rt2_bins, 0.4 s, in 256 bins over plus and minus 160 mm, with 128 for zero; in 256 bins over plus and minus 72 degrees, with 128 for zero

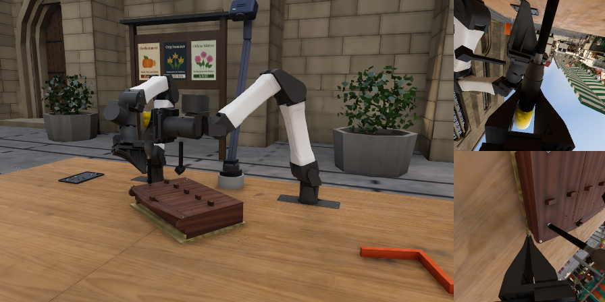R 256 -207 99, 36 32 -88, 40 80 45, 2. L 299 -157 217, -19 -98 2, 98 -18 1, 29. Camera 1119 433 368, -91 -37 -19, -38 93 1

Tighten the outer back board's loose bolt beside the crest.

0 128 128 128 128 128 128 253 128 128 126 128 128 128 172
